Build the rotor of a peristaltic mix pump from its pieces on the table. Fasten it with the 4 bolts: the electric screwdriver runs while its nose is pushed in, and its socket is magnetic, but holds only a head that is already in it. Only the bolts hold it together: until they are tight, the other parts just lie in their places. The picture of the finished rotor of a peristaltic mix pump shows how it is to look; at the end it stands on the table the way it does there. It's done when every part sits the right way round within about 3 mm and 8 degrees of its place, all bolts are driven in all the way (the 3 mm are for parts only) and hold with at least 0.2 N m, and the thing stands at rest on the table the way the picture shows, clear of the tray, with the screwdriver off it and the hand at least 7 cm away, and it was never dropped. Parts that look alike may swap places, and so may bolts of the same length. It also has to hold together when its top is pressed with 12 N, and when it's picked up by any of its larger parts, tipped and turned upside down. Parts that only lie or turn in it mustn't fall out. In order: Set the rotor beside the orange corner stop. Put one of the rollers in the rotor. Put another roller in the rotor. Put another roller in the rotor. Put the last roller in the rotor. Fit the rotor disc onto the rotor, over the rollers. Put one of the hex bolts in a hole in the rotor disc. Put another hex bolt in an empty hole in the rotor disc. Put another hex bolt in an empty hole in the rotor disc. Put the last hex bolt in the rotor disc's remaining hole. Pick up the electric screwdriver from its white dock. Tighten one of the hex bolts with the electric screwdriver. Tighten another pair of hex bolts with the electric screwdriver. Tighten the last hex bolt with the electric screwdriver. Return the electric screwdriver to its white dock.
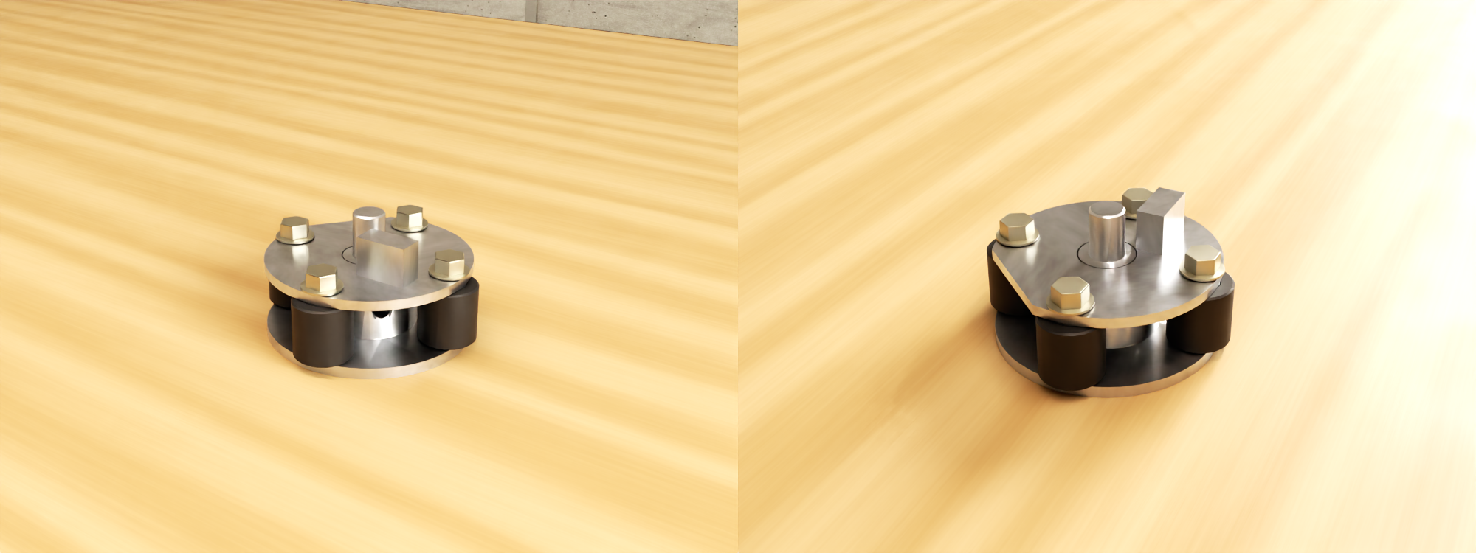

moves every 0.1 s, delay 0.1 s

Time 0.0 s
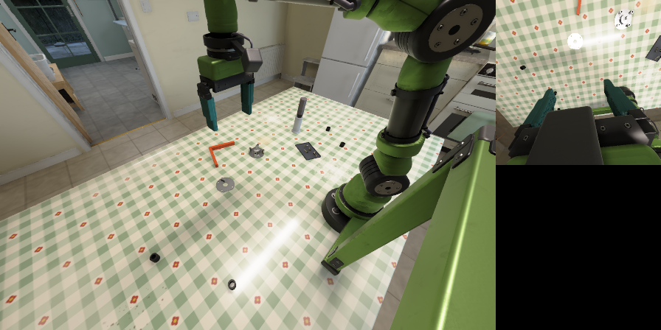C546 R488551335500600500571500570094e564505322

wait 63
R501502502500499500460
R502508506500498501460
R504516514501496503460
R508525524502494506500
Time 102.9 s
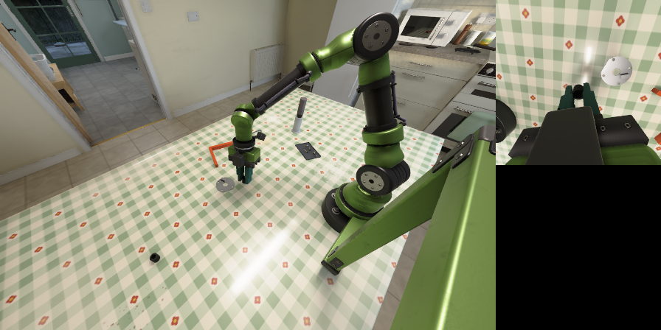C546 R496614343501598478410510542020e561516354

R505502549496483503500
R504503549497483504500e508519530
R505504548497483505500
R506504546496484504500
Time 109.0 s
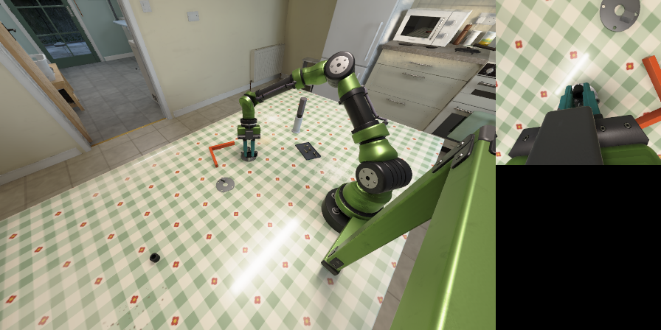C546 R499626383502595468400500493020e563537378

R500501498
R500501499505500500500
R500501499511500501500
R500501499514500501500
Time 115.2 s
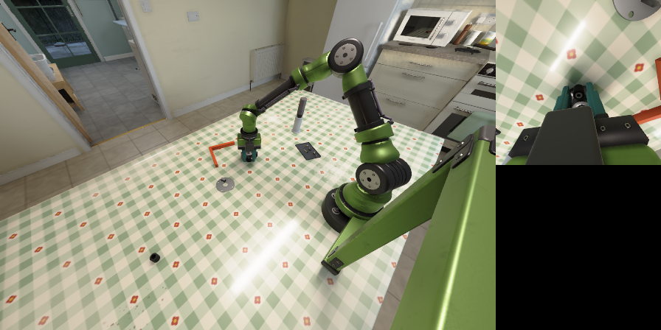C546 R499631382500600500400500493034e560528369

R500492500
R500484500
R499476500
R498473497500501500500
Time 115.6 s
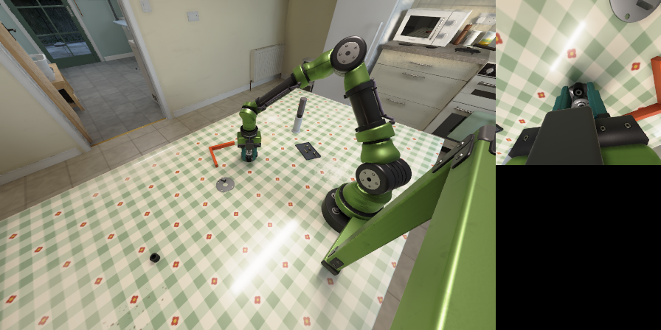C546 R499626382500600500400500493034e562525367

R493479489499503501500
R486488480499504501510
R478492469498506501500
R472493461498509501500
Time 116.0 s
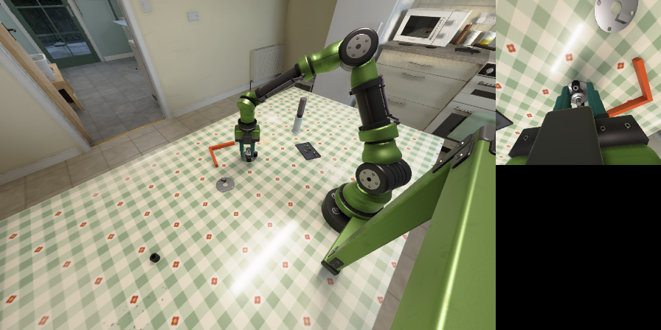C546 R494618375499600499400499498032e560522363

R469493457498510501500
R469494456498510502500
R469495455497510502500e480504490
R469494453497510502500
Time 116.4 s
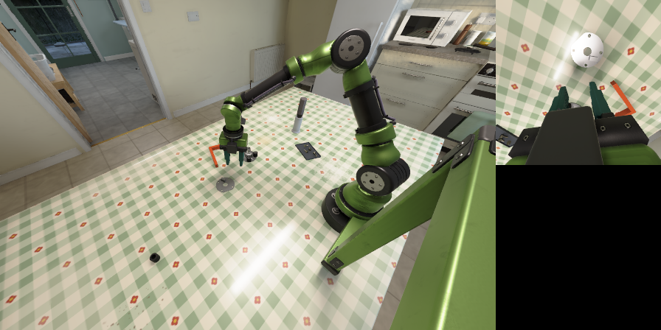C546 R481616356497600496401497513042e551522357

R470495453497509501500
R470496454497509501500
R469498456497510502500
R469499456497510502500
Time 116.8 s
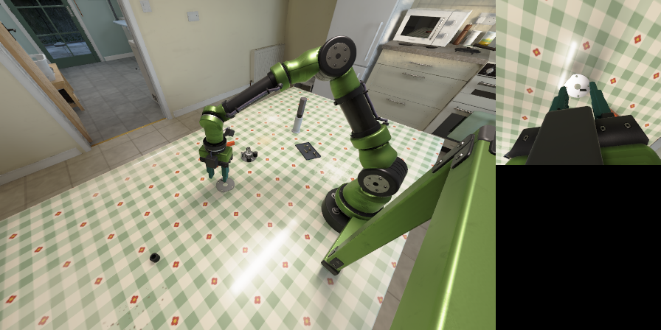C546 R468614336494600493404496527042e541525350

R469500455497510501500
R470502453497510501500
R470502454497510501500
R471502456497509501500
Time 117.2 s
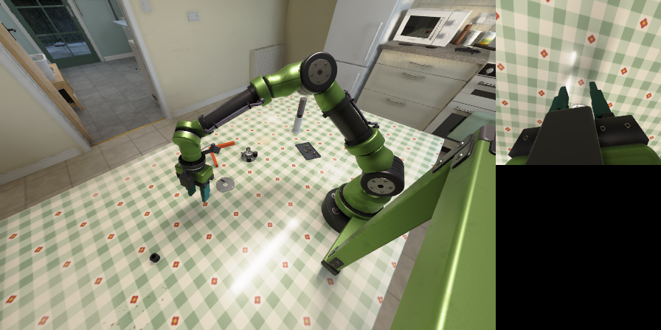C546 R456614315492599490409497542042e529532340

R470503456497509501500
R469506457497510502500e475525474
R468507456497510502500
R469507457497509501500
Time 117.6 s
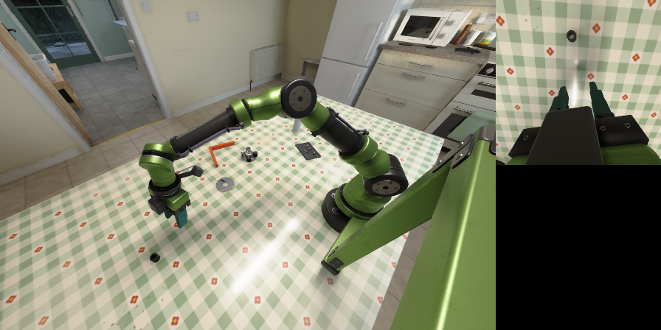C546 R443616296489599487417498555042e519542327

R474507463497508501500
R479507470498507501500
R485508479499505501500
R491510487
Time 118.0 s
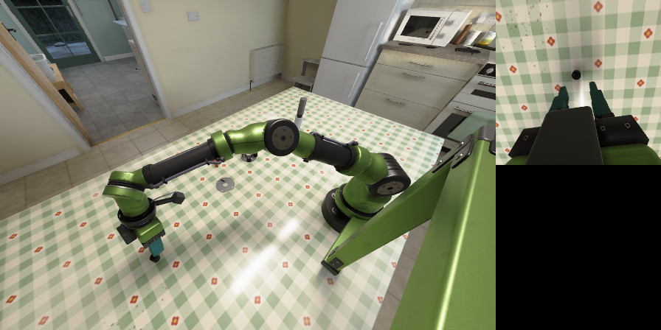C546 R433619280487598485423500564042e513555314

R496511494499501501500
R499511498
R500506500
R500502500
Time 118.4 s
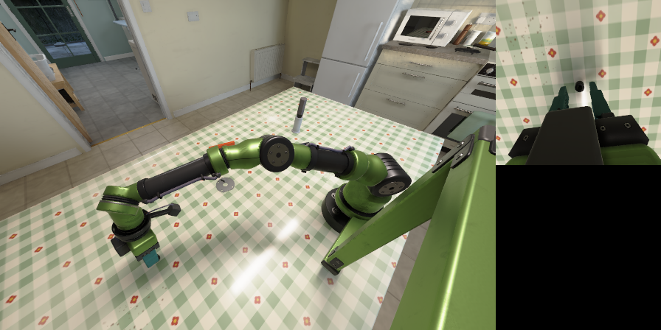C546 R431623278486598484424500565042e512557313

hold
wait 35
R500501500
R499506500
R499512500
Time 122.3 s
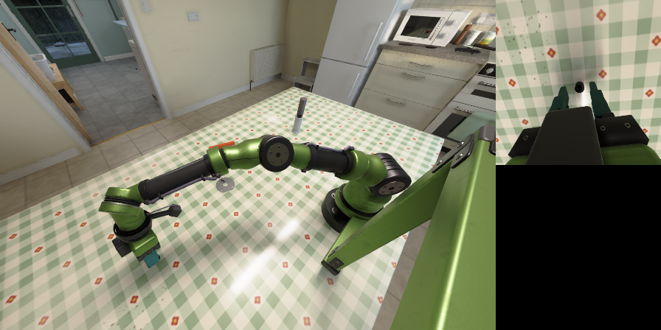C546 R431625278486598484424500565042e512558313

R499516500
R500516500
R500512500
R500508501
